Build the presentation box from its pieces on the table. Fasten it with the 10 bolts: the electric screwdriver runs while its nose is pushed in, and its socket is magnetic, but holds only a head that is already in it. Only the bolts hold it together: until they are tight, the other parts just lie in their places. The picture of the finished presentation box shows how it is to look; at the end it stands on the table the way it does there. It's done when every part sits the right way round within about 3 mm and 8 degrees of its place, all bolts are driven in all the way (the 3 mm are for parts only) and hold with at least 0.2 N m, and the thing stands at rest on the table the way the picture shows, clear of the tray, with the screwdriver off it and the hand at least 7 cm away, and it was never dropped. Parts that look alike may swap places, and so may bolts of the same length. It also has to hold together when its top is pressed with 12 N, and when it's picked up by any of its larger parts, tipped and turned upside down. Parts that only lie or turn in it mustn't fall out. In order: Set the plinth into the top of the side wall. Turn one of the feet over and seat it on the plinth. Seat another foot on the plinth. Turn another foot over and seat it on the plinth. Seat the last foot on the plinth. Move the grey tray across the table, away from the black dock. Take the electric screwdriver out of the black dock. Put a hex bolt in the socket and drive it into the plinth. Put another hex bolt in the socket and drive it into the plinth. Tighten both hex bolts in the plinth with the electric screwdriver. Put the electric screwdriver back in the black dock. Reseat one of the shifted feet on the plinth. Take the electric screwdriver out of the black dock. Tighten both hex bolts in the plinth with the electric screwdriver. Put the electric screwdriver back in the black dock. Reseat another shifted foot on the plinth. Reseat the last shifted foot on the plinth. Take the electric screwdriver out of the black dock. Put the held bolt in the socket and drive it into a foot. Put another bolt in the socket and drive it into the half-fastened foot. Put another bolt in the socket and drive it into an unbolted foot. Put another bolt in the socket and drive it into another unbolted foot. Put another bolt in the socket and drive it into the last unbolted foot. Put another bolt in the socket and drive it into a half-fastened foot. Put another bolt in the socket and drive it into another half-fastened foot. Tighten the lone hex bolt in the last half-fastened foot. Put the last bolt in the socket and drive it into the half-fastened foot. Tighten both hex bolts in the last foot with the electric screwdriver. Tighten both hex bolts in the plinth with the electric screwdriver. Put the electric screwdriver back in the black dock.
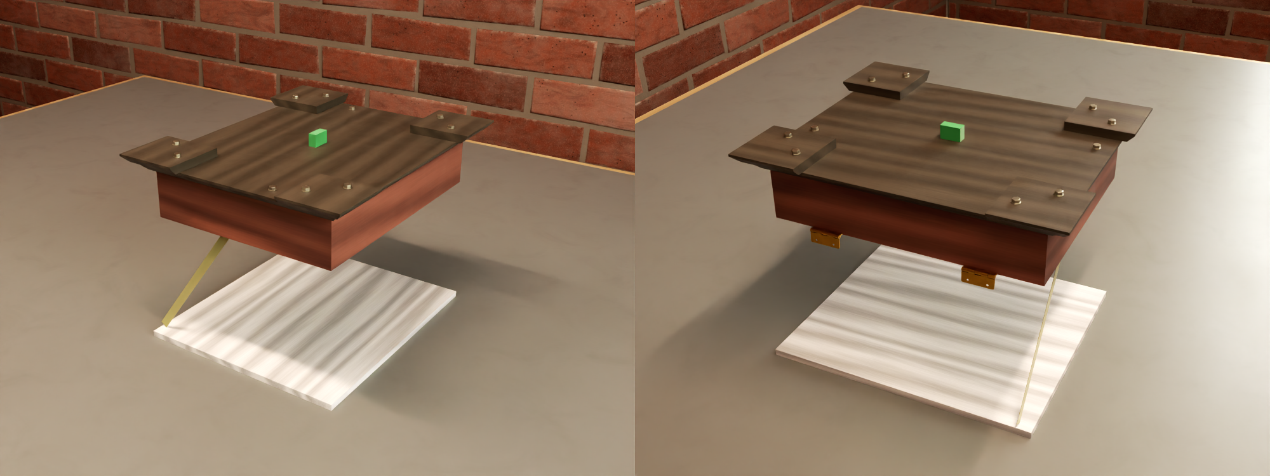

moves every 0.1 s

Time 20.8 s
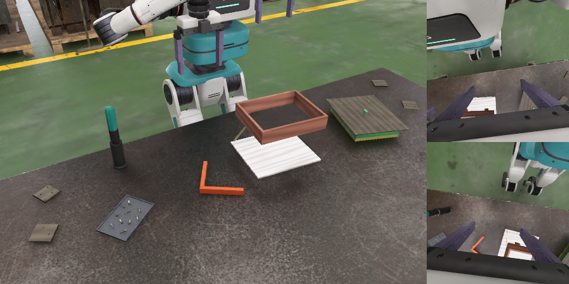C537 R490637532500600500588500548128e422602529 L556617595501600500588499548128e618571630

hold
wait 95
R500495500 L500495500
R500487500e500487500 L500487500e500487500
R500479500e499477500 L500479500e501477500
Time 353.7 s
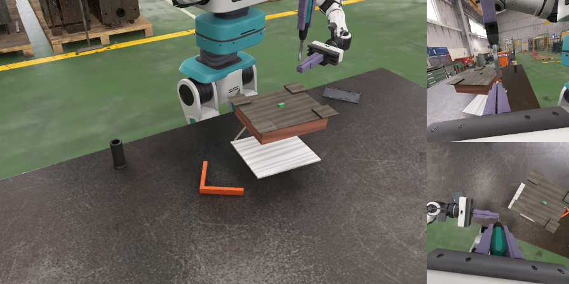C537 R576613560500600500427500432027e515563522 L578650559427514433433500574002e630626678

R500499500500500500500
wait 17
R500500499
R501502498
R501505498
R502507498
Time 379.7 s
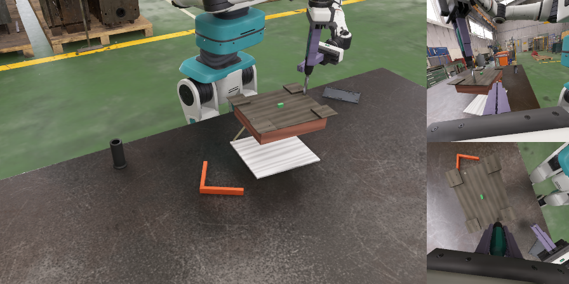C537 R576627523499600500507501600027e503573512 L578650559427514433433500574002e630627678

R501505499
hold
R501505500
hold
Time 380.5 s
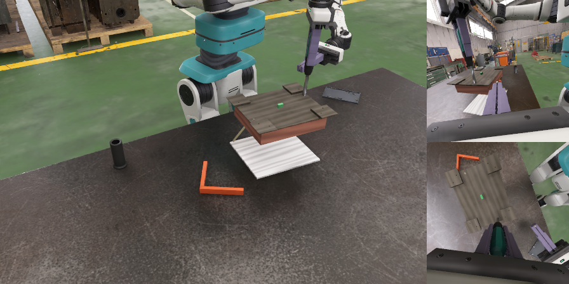C537 R576627523499600500507500600027e503573512 L578650559427514433433500574002e630627678

hold
hold
R501505501
hold
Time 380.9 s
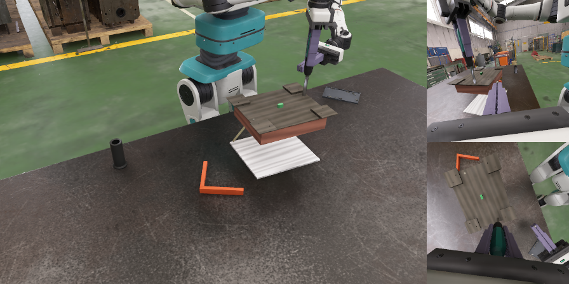C537 R576627523499600500507501600027e503573512 L578650559427514433433500574002e630627678

hold
R501505500
R501505500
R502502500
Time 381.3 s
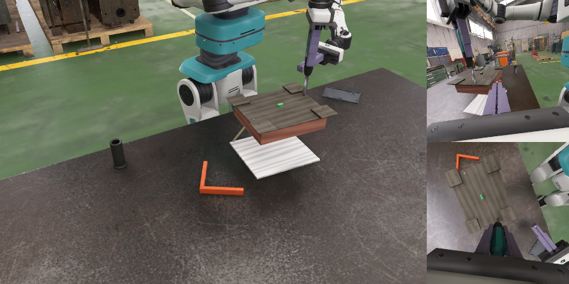C537 R576627523499600500507501600027e503573512 L578650559427514433433500574002e630627678

R502500500
R502499500
R502499500
hold
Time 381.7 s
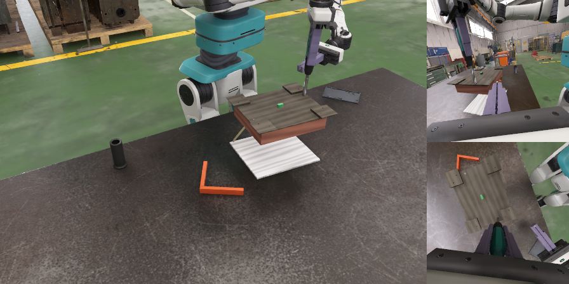C537 R576627523498600500507500600027e504573513 L578650559427514433433500574002e630627678

hold
hold
hold
hold
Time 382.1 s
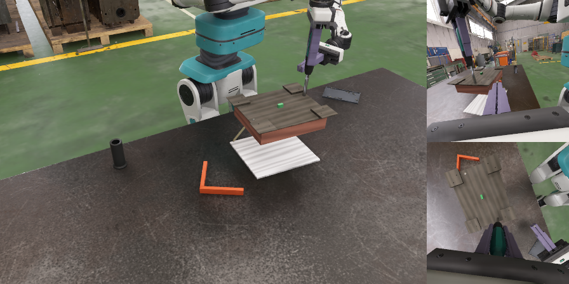C537 R576627523498600500507500600027e504573513 L578650559427514433433500574002e630627678

R501499500
hold
L500500500
hold
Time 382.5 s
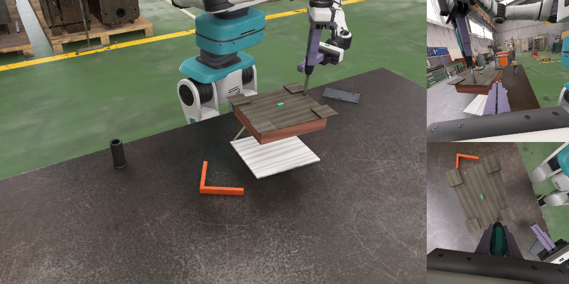C537 R576627523499600500507500600027e504573512 L578650559427514433433500574002e630627678

hold
hold
R500499500
R500499500500501499500
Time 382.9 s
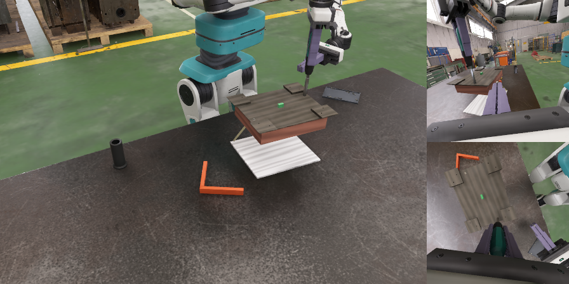C537 R576627523499600500507500600027e503573512 L578650559427514433433500574002e630627678

R500499500500515500500
R500499500500534500500
R500499500499544500500
R501499500499547499500
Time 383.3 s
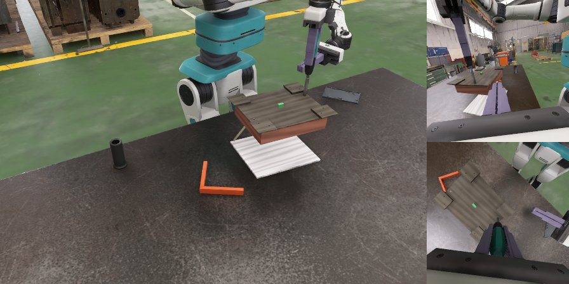C537 R576627523499600500556500583027e503573512 L578650559427514433433500574002e630627678

R501498501500548499500e499493501
R501498501500548500500
R501498500500547500500
R501498500500547500500
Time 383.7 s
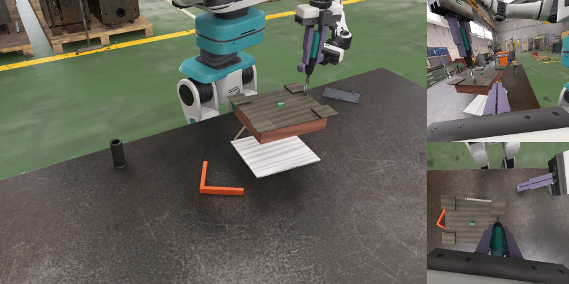C537 R577627522499600500597501525027e503570513 L578650559427514433433500574002e630627678

R500498500500548499500
R499499500499548500500
R499498500500547500500
R500498500500547500500e498492502
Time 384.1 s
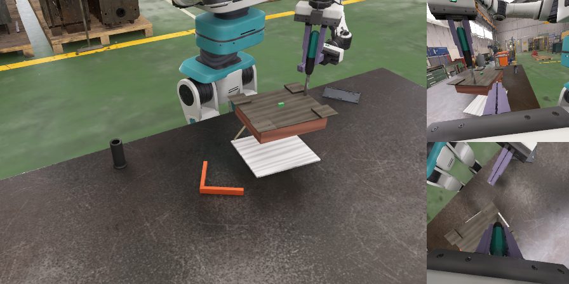C537 R577627522500600501589500454027e502569513 L578650559427514433433500574002e630627678

R499498499499548500500
R499498499499547500500
R499499499500533501500
R499500500500514501500
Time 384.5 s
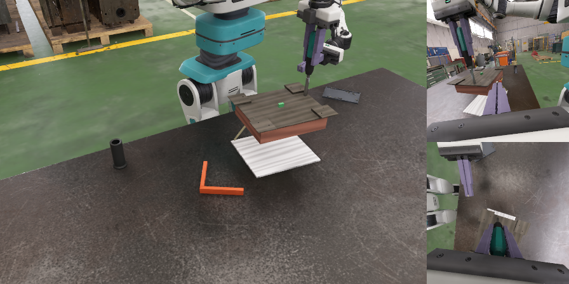C537 R576627522500600501549501413027e502567514 L578650559427514433433500574002e630627678

hold
R499501501
hold
hold
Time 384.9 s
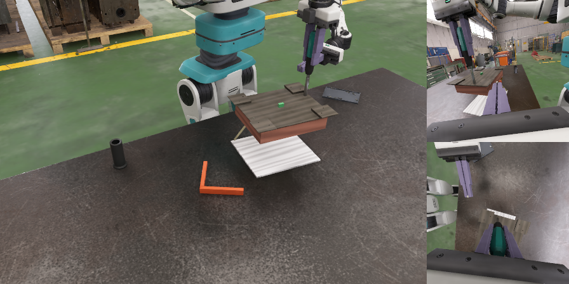C537 R576627522500600500549500413027e502567514 L578650559427514433433500574002e630627678

hold
hold
hold
hold
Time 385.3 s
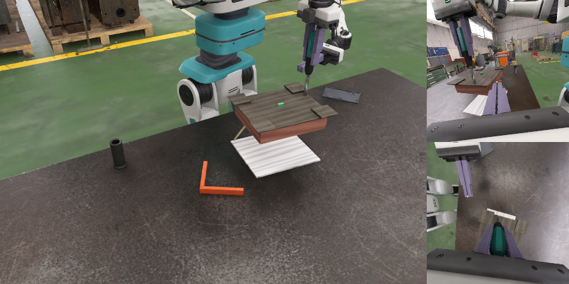C537 R576627522500600500549500413027e502567514 L578650559427514433433500574002e630627678

hold
hold
R500502500
hold
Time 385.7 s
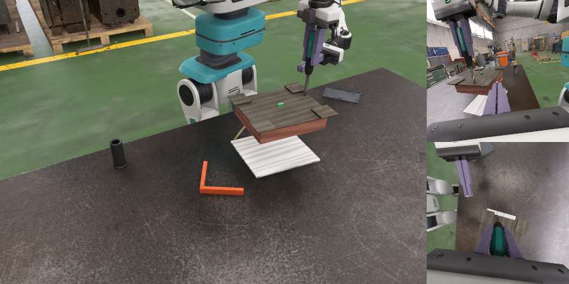C537 R576627522500600500549500413027e502567514 L578650559427514433433500574002e630627678

hold
hold
hold
hold
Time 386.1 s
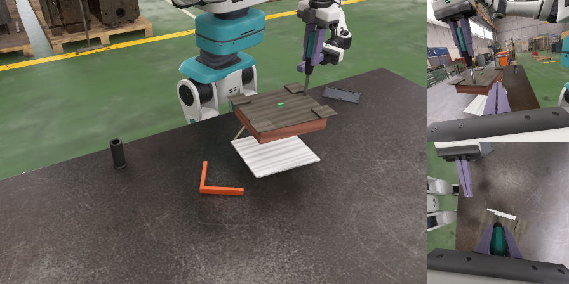C537 R576627522500600500549500413027e502567514 L578650559427514433433500574002e630627678

hold
hold
hold
R500502500500511500500
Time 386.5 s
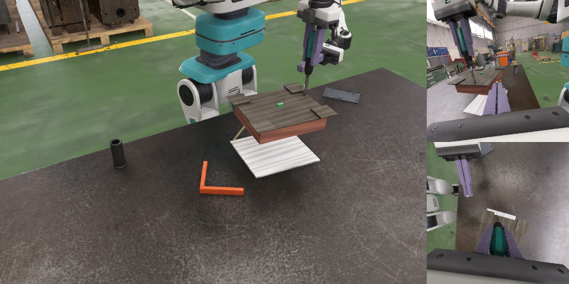C537 R576627522500600500547500412027e502567514 L578650559427514433433500574002e630627678

R500502501500530500500
R500502500500543499500
R500502500500546499500
R501501500501546500500e499493502
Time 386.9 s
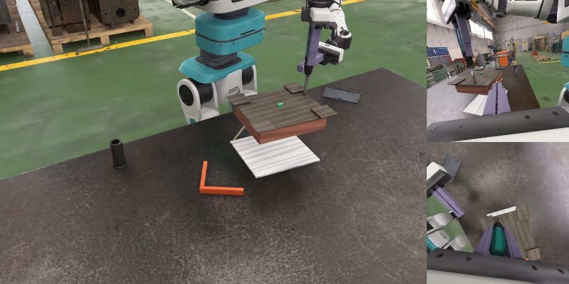C537 R576627522500600500486500401027e501565514 L578650559427514433433500574002e630627678

R501502500501545500500
R501502500500543500500
R501501500500540500500
R501502499500538499500
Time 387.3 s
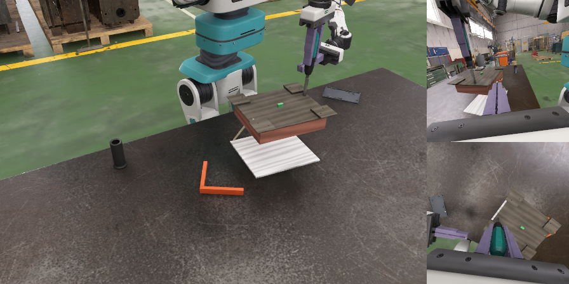C537 R576627522500600500430500428027e502562515 L578650559427514433433500574002e630627678

R501502499500536499500
R501502499500533499500
R501502500500530500500
R501502500499527500500
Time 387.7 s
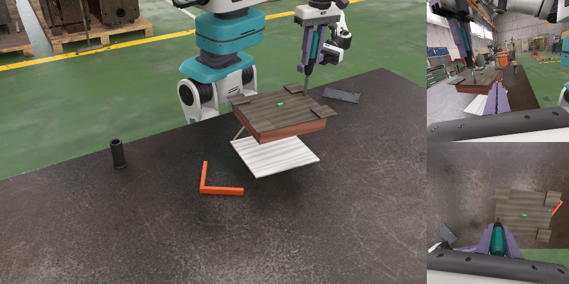C537 R576627522499600500405499469027e501561516 L578650559427514433433500574002e630627678

R501502500500523499500e499494502
R501502499500519499500
R501501499500516499500
R501502500500512499500
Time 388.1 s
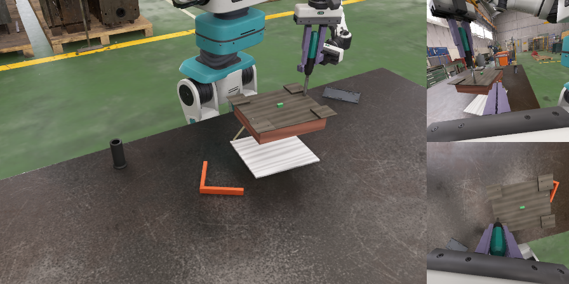C537 R575627522500600500400500496027e501559516 L578650559427514433433500574002e630627678

R501502500500507499500
R501501500500504499500
R501499499
R501498499
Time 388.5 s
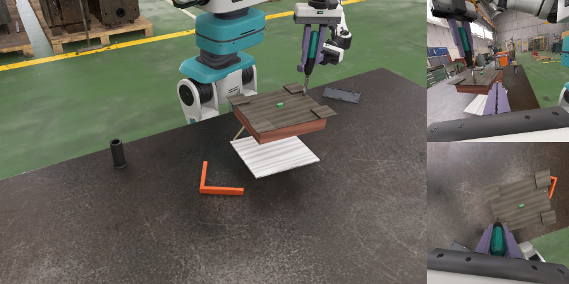C537 R575627522500600500400500501027e501558517 L578650559427514433433500574002e630627678

hold
hold
hold
R501499500
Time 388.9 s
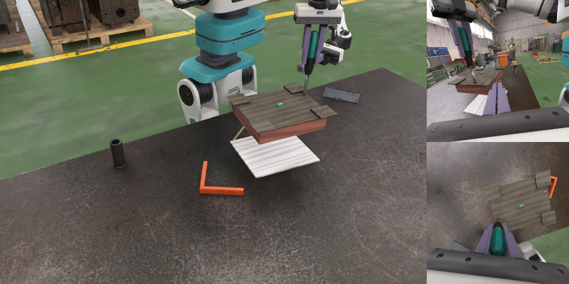C537 R575627522500600500400500501027e501558517 L578650559427514433433500574002e630627678

R501501500
R501502500
R501503499
R501503499500510500500
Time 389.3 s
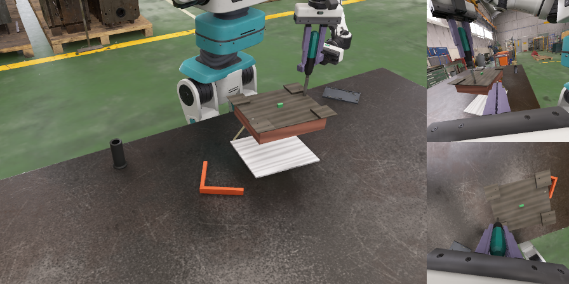C537 R576627522500600500400500503027e501558517 L578650559427514433433500574002e630627678

R501503500500529500500
R500502501500539499500
R500502501499537499500
R500502501500530500500
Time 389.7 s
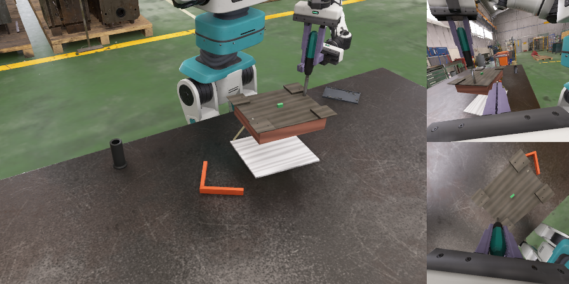C537 R575627523500600500415500553027e501556517 L578650559427514433433500574002e630627678

R500502501500521500500
R500501500500512500500
R500499500
R500499500
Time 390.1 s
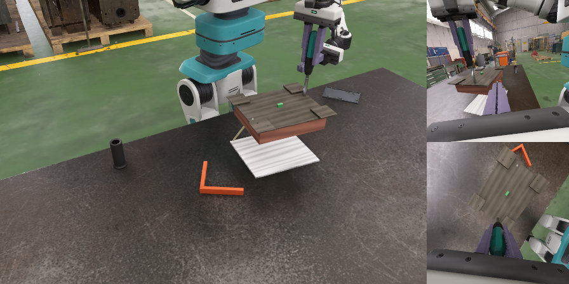C537 R575627523500600500424500565027e501555518 L578650559427514433433500574002e630627678

R500498500
hold
hold
R500499500
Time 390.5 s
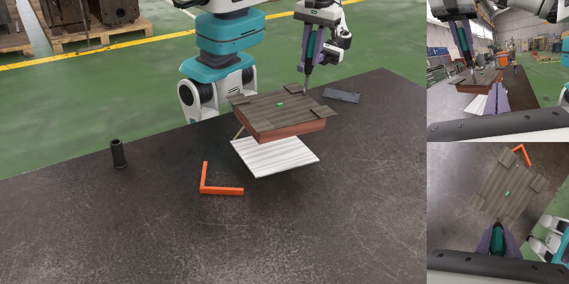C537 R575627523500600500424500565027e501555518 L578650559427514433433500574002e630627678

R500500500
R500501500
R500502500
R500503499500508499500
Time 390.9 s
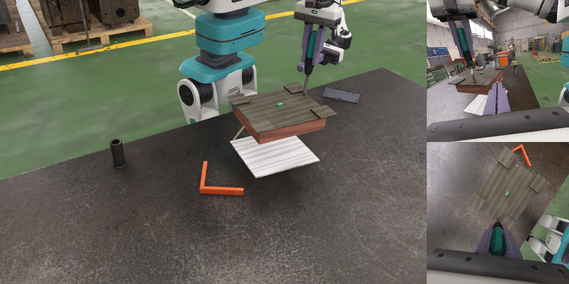C537 R576627523499600499425500566027e501555518 L578650559427514433433500574002e630627678

R500503499500522499500
R501502500500528499500
R501502500500523500500
R501501500500514500500
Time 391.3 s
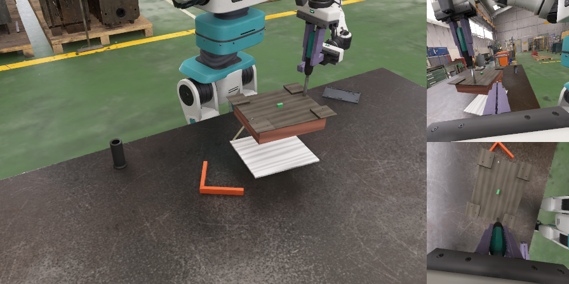C537 R576627522499600499452500588027e501554519 L578650559427514433433500574002e630627678

R501499501
R501499501
hold
hold
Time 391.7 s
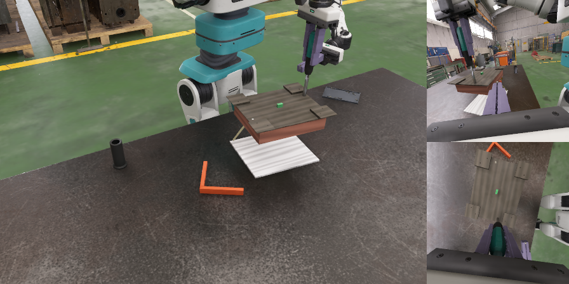C537 R576627523499600499454500589027e502554519 L578650559427514433433500574002e630627678

hold
hold
hold
R501498500
